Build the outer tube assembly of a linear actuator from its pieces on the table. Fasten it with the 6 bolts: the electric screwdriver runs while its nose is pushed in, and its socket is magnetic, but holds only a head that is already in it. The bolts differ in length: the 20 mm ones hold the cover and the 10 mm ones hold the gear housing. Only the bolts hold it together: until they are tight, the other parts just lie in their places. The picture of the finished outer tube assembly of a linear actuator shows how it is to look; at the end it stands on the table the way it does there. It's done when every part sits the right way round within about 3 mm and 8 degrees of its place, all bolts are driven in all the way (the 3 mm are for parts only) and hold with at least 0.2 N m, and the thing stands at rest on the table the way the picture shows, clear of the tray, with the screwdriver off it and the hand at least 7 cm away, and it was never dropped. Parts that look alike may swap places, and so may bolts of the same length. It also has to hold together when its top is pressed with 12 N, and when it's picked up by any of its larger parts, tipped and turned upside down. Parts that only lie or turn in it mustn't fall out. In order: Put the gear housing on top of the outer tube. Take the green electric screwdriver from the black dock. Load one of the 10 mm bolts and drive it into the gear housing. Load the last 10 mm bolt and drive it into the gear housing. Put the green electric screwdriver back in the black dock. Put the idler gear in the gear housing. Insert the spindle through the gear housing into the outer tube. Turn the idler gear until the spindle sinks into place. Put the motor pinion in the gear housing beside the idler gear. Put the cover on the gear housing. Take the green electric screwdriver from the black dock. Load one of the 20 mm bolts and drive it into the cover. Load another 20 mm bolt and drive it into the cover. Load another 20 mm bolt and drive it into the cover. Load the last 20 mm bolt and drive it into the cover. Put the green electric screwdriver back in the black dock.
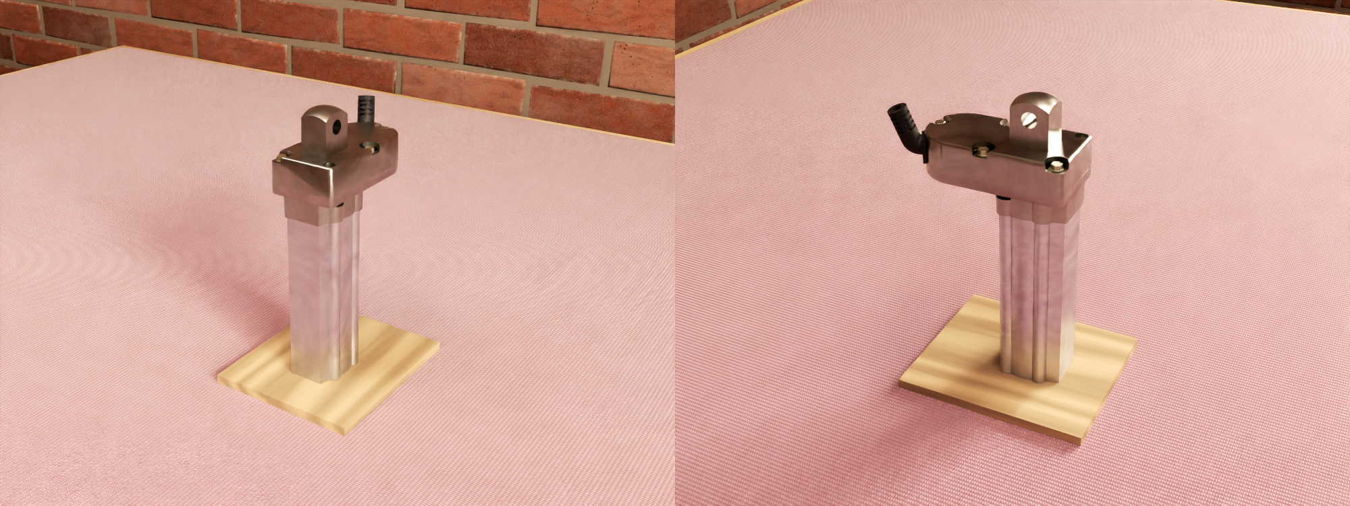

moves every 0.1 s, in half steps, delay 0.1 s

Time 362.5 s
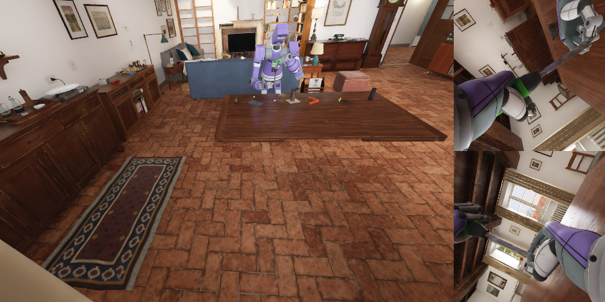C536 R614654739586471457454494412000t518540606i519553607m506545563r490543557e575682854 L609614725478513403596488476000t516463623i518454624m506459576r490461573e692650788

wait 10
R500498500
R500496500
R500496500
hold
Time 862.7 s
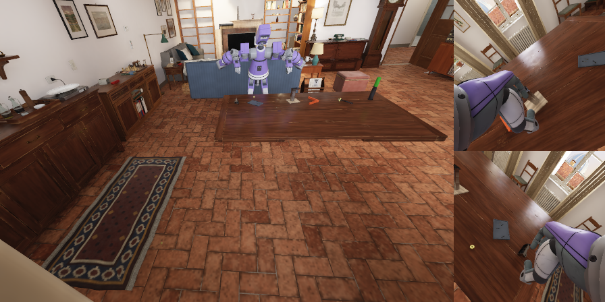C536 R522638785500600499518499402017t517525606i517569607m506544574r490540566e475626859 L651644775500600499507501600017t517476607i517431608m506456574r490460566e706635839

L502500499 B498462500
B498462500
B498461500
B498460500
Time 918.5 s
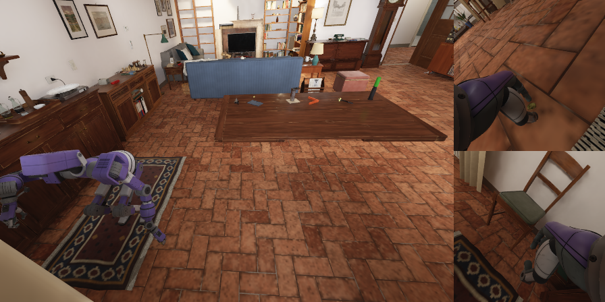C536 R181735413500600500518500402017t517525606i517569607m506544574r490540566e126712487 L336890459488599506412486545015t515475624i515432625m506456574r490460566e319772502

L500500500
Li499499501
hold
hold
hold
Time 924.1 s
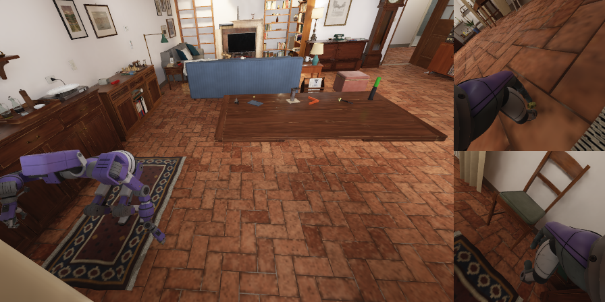C536 R181735413500600500518500402017t517525606i517569607m506544574r490540566e126712487 L336890459494600502411494545005t516467623i516438624m506456572r490460564e316773503

Lt499506501i499495501m500500502r500500502
Lt499504502i499497502m500500503r500500503
Lt499501502i499494502
Lt500497501
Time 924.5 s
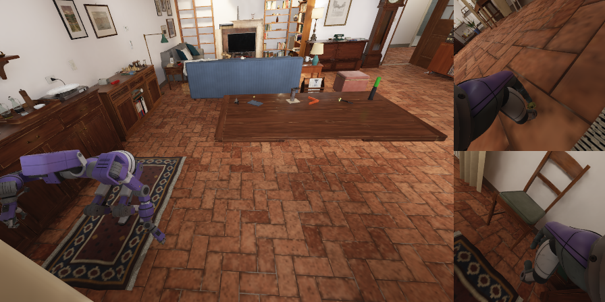C536 R181735413500600500518500402017t517525606i517569607m506544574r490540566e126712487 L336890459494600502411494545007t515469624i515437625m507457573r490460565e315773502

Lt500495500
Lt500494500
Lt500495500
Lt500495500
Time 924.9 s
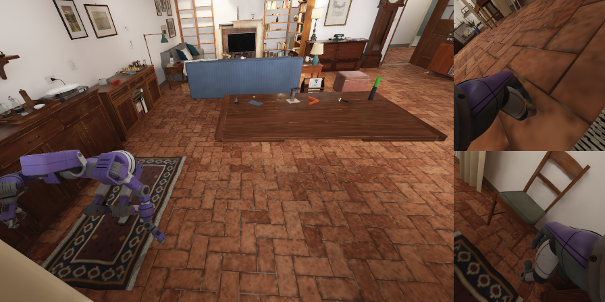C536 R181735413500600500518500402017t517525606i517569607m506544574r490540566e126712487 L336890459494600502411494545003t515463625i515434625m507456574r490460566e315773502

Lt500495500
Lt500498499i500503499
Lt500494497i501508498m500500499r500500499
Lt500493497i501510498m500500497r500500497
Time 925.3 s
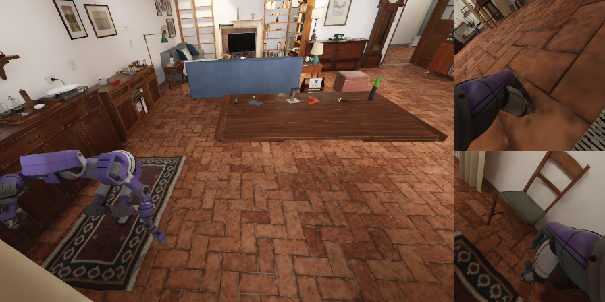C536 R181735413500600500518500402017t517525606i517569607m506544574r490540566e126712487 L336890459494600502411494545000t515458624i515436625m507456574r490460566e315773503

hold
Lm500500497r500500497
Lm500500497r500500497
Lt501497499m500500497
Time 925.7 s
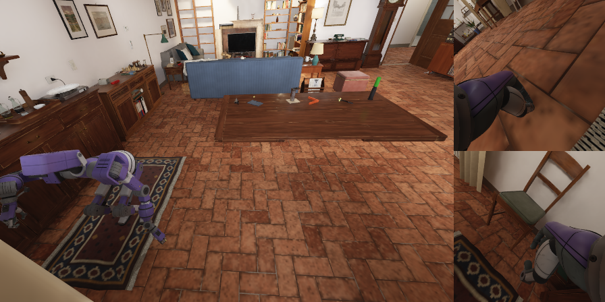C536 R181735413500600500518500402017t517525606i517569607m506544574r490540566e126712487 L336890459494600502411494545000t515454623i516442624m507456570r490460562e315773503

Lt501496499m500500497r500500497
Li501503499m500500497r500499497
Lm500500497
Li500504499m500500497r500499498
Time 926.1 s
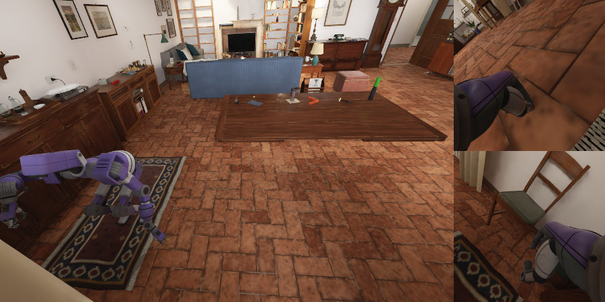C536 R181735413500600500518500402017t517525606i517569607m506544574r490540566e126712487 L336890459494600502411494545000t516454623i516442624m507456567r490459559e315773503

Li500504499m500500497r500499498
Lm500499498
Lt500496499m500499498r500499499
hold
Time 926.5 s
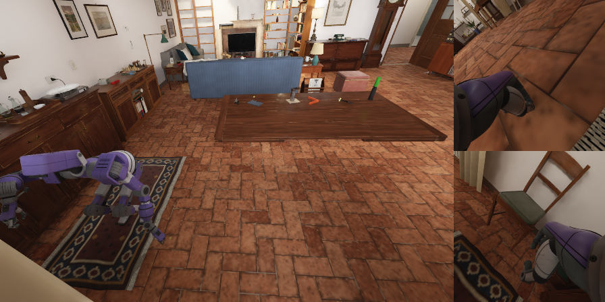C536 R181735413500600500518500402017t517525606i517569607m506544574r490540566e126712487 L336890459494600502411494545000t516454623i516442624m507456563r490458556e315773503

hold
hold
hold
L502500499
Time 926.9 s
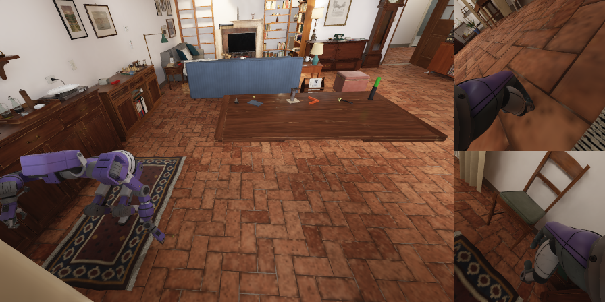C536 R181735413500600500518500402017t517525606i517569607m506544574r490540566e126712487 L336890459494600502411494545000t515454623i516442624m507455562r490457556e315773503

L501500497499500498500
hold
L500500500
hold
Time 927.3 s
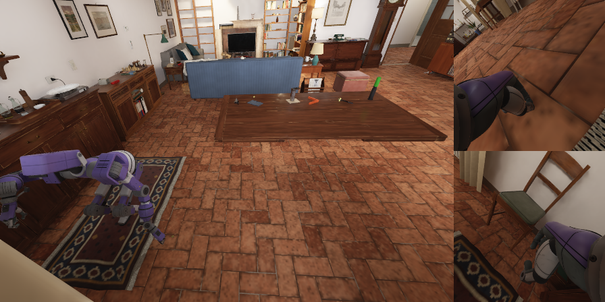C536 R181735413500600500518500402017t517525606i517569607m506544574r490540566e126712487 L336890459495600501411495545000t515454623i516442624m507455562r490457556e315773502

hold
hold
hold
hold
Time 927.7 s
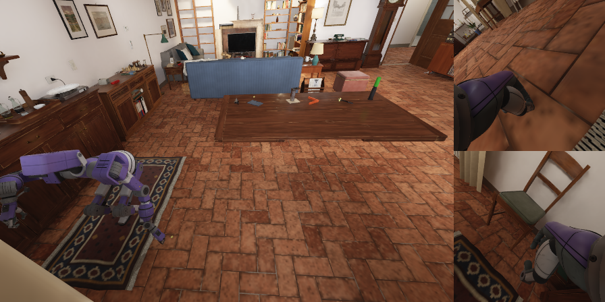C536 R181735413500600500518500402017t517525606i517569607m506544574r490540566e126712487 L336890459495600501411495545000t515454623i516442624m507455562r490457556e315773502

hold
hold
L500496500
L500482500
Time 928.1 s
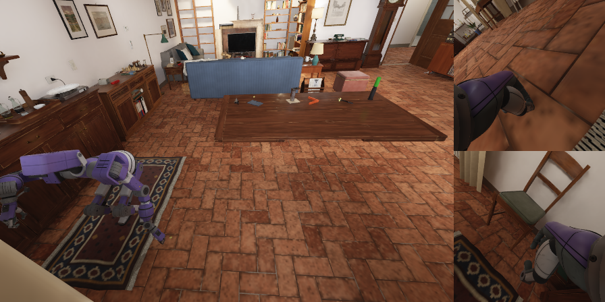C536 R181735413500600500518500402017t517525606i517569607m506544574r490540566e126712487 L336890459495600501411495545000t515454623i516442624m507455562r490457556e315773502

L502464499
L500452500
L500448500
L498452501
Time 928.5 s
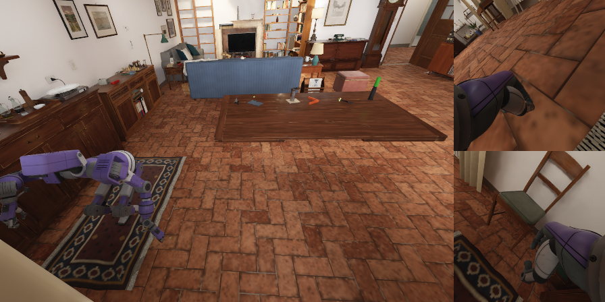C536 R181735413500600500518500402017t517525606i517569607m506544574r490540566e126712487 L336883459495600501411495545000t515454623i516442624m507455562r490457556e318770510

L498460501
L500478500
hold
hold
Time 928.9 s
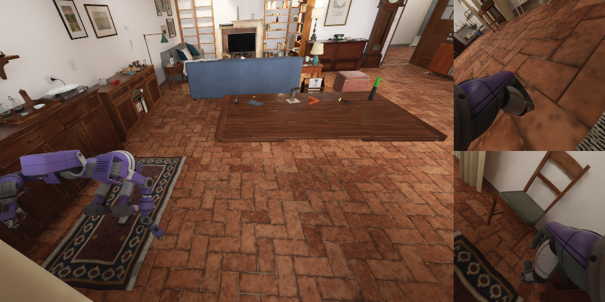C536 R181735413500600500518500402017t517525606i517569607m506544574r490540566e126712487 L336875459495600501411495545000t515454623i516442624m507455562r490457556e320767516

hold
hold
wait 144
L500492500
L500478500
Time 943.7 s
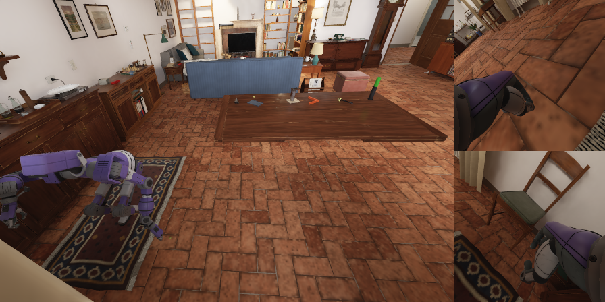C536 R181735413500600500518500402017t517525606i517569607m506544574r490540566e126712487 L336875459495600501411495545000t515454623i516442624m507455562r490457556e320767516

L502460499
L502442499e530472530
L504428498
L502424499
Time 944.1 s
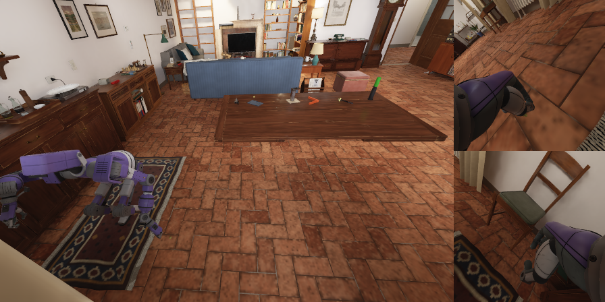C536 R181735413500600500518500402017t517525606i517569607m506544574r490540566e126712487 L337865458496600501411495545000t515454623i516442624m507455562r490457556e324763521

L502430499
L502446499
L502466499
hold
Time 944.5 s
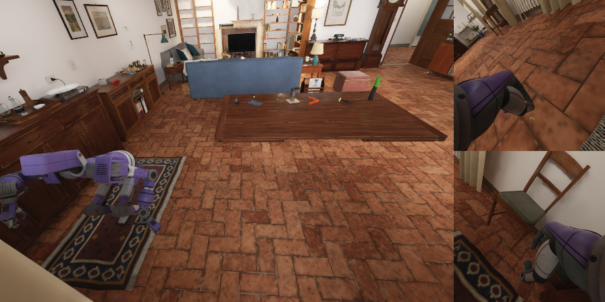C536 R181735413500600500518500402017t517525606i517569607m506544574r490540566e126712487 L337851458495600501411495545000t515454623i516442624m507455562r490457556e328756528

L500496500
hold
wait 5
L501500502502502499500
L504500503504504498500
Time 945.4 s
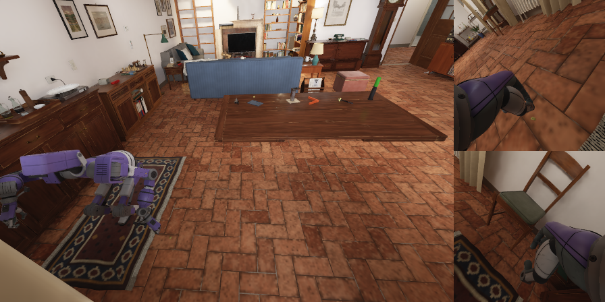C536 R181735413500600500518500402017t517525606i517569607m506544574r490540566e126712487 L337850458495600501411495545000t515454623i516442624m507455562r490457556e329755528

L506498504505504497500
L509496505508508498500
L514494506512512496500e511494499
L518492509513514494500
